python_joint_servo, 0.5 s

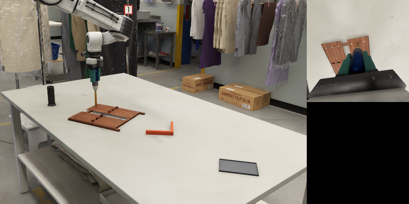R joints 6 66 -100 78 -112 76 -38, 708 319 176, 0 0 -100, 90 43 0, 34. Torso joints 606. Base. Camera -189 -1248 644, 61 72 -32, 77 -64 3
arm.servo_j([0.099, 1.156, -1.741, 1.370, -1.957, 1.335, -0.658])
arm.gripper.move(0.034)
torso.move(0.606)
base.move(0.000, 0.000, 0.000)

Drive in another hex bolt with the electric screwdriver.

arm.servo_j([0.097, 1.153, -1.742, 1.365, -1.955, 1.334, -0.662])
arm.gripper.move(0.000)
